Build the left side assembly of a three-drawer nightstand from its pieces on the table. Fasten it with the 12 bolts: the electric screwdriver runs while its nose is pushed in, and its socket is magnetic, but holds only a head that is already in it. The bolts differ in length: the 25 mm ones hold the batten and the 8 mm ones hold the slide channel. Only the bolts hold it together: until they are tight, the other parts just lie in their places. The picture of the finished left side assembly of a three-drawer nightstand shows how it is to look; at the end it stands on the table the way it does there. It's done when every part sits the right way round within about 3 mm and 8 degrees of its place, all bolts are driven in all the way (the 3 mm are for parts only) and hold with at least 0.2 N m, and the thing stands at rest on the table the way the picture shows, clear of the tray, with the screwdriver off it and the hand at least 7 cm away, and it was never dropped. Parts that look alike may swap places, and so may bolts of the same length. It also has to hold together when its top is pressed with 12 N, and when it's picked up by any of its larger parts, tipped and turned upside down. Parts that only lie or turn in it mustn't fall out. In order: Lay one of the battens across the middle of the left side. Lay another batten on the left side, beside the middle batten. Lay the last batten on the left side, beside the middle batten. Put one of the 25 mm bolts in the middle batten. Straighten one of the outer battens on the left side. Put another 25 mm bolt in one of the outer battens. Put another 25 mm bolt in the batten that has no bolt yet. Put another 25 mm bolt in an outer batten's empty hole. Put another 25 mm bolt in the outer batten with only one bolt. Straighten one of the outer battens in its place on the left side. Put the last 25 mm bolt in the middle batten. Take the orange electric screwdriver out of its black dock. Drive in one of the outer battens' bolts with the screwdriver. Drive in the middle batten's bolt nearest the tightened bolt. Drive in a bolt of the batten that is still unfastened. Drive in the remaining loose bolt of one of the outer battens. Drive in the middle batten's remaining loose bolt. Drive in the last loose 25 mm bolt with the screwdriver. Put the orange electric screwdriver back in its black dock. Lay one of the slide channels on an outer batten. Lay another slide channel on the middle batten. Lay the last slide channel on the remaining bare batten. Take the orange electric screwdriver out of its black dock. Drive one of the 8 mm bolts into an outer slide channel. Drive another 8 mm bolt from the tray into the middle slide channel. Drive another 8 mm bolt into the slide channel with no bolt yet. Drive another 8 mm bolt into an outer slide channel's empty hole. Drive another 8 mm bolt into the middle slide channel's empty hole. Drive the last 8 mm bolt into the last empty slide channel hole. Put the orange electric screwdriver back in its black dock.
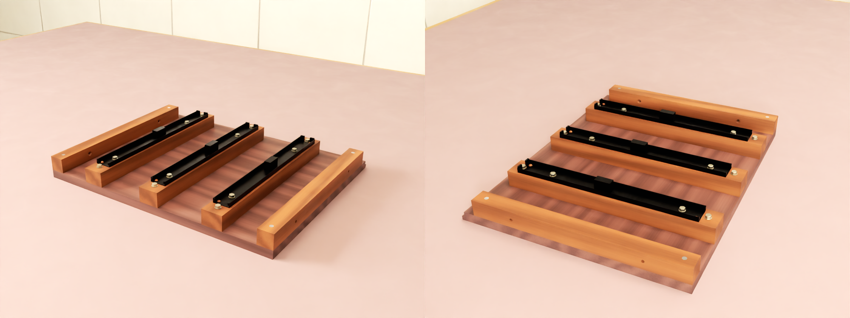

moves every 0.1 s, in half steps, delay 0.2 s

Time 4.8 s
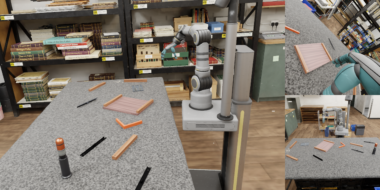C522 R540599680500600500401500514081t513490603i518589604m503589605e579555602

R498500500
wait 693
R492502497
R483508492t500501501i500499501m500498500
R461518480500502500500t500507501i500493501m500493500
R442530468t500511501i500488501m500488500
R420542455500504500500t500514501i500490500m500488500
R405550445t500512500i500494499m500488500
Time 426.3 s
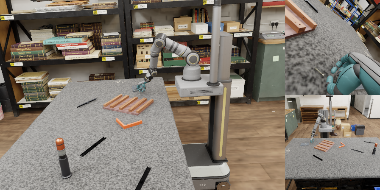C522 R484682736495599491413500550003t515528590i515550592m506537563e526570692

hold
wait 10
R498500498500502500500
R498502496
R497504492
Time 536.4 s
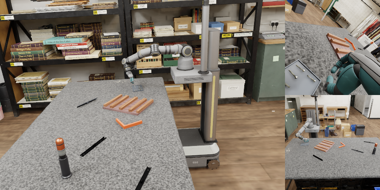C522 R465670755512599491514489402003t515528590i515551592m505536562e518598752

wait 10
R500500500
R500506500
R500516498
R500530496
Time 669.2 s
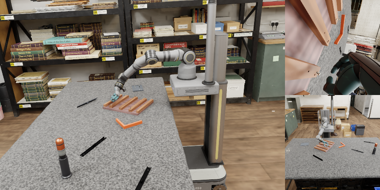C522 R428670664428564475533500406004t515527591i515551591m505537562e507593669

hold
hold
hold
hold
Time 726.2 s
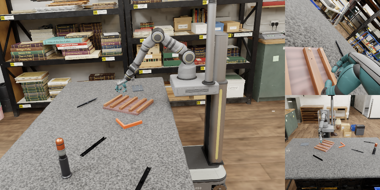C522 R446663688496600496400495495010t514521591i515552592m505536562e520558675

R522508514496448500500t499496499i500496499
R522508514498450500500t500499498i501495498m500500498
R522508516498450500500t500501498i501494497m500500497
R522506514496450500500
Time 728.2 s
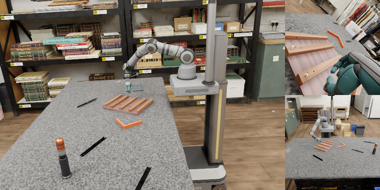C522 R462669698508599490489491401003t514528591i515551592m505536562e510578693

R515504510498464498500
R513502507500474498500
R507500505500484498500
hold
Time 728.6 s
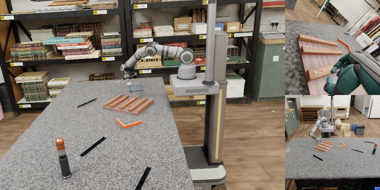C522 R465670700511599491512490401003t514528591i515551592m505536562e509584694

R500500502500496500500
hold
hold
hold
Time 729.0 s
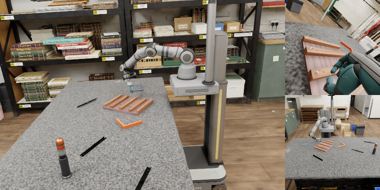C522 R466670700512599492517490402003t514528591i515551592m505536562e509586694

hold
B500499500
B499492500
B496480500
B493466500
R503498506 B491454500
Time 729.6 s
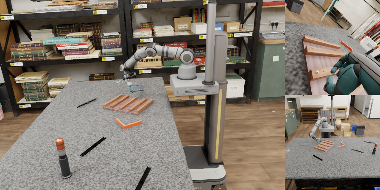C522 R466670701512599492517490402003t514528591i515551592m505536562e509586695

B490444500
B489439499
B488437499
B488439500
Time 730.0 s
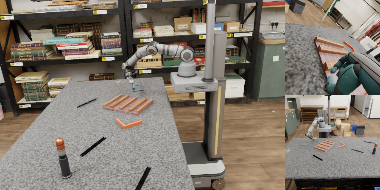C522 R469670719512599492517490402003t514528591i515551592m505536562e512586713

B490444500
B492453500
B493464500
B495477500
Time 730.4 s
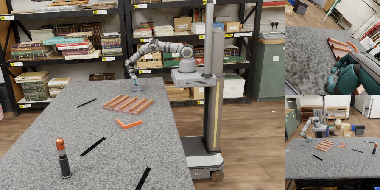C522 R474670744512599491517490402003t514528591i515551592m505536562e517585738

B498490500
hold
hold
hold
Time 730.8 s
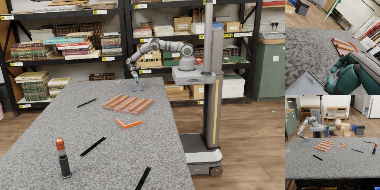C522 R476670755512599491517489402003t514528591i515551592m505536562e519585749

hold
hold
hold
hold
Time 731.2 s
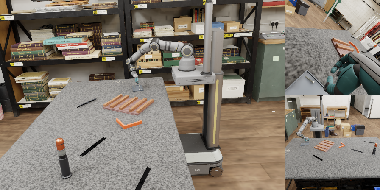C522 R476670755512599492517490402003t514528591i515551592m505536562e519586749

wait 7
R500500500
R500506500
R500514500
R502528500
R502540500
R502548498
R500550498
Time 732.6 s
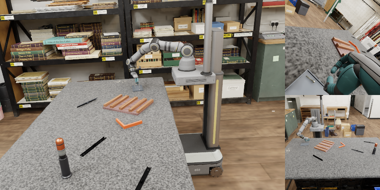C522 R476672755512599492517490402003t514528591i515551592m505536562e519587749

R500544500
R500534502
R502520502
hold
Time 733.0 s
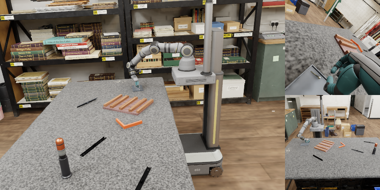C522 R476679754512599492517490402003t514528591i515551592m505536562e518593750

hold
hold
hold
hold
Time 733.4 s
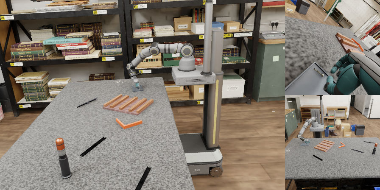C522 R476682754512599492517490402003t514528591i515551592m505536562e518595750

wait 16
R500500500500498500500
R502500502500494500500
R506502503500488500500
R508504503500480500500
R511504505500474500500
R513504505500472500500
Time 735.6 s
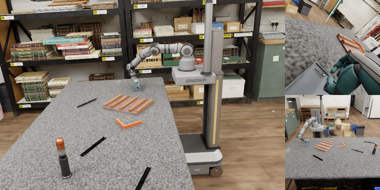C522 R477682755512599492520490403003t514528591i515551592m505536562e518595750

R515504504500472500500
R514504502498472500500
R514506502500472500500
R512506503500472500500
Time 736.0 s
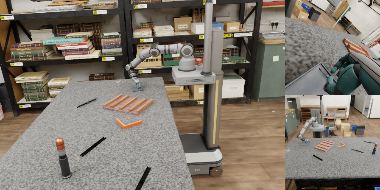C522 R479683755513599494535490407003t514528591i515551592m505536562e518598750

R510510503500476500500
R506510501
R504510502
R502510500
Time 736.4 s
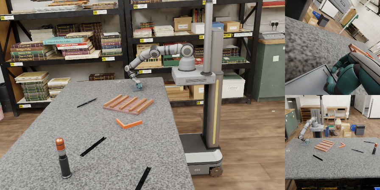C522 R481684756514599495548489413003t514528591i515551592m505536562e518600748

R500508500
R500506500
R500504502
R500506502
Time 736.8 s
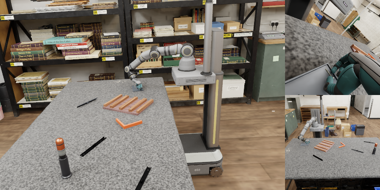C522 R481686756514599496549489414003t514528591i515550592m505536562e518602748

R500500500
hold
hold
hold
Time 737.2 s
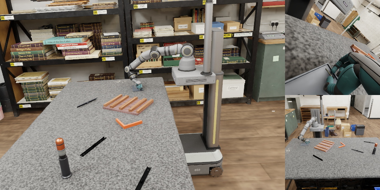C522 R481686756514599496549489414003t514528591i515550591m505536562e518602749

hold
Ri499500501
hold
R500500502t500502500i500499501
Rt500503499i500498499
Rm500500498
hold
Rm500500498
R500500500i500499500m500500498
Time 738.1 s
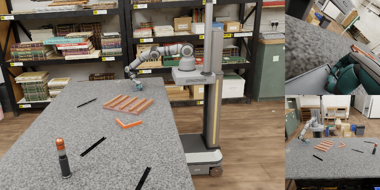C522 R481686756514599496549489414000t514530590i515549591m505536561e518602749

hold
Rt500499501i500501501m500500502
Ri500501501m500500504
Rm500500502
Rm500501502
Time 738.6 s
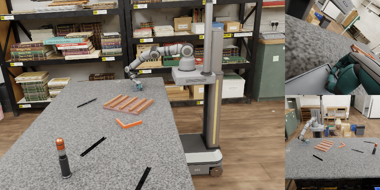C522 R481686756514599496549489414000t514531590i515548591m505536559e518602749

hold
Rt500505500i500495500
hold
R500502500t500505500i500495500
Rt500500499i500499499
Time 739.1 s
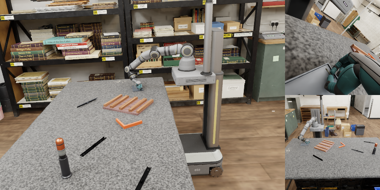C522 R481686756514599496549489414000t514532591i515546592m505537563e518602749

Rt500501498i500498498m500500498
Rm500500497
hold
Ri500498500m500500497
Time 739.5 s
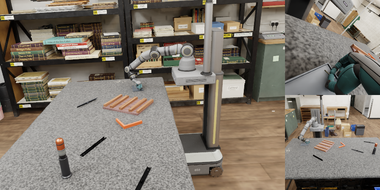C522 R481686756514599496549489414000t514534590i516545591m505537562e518602749

hold
hold
R500502502
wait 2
Rt501502500
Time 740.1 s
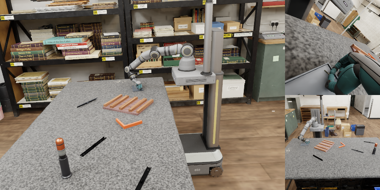C522 R481686756514599496549489414000t514533590i516544591m505537558e518602749

Re498510484
hold
R500500500
R500496498
R500490500
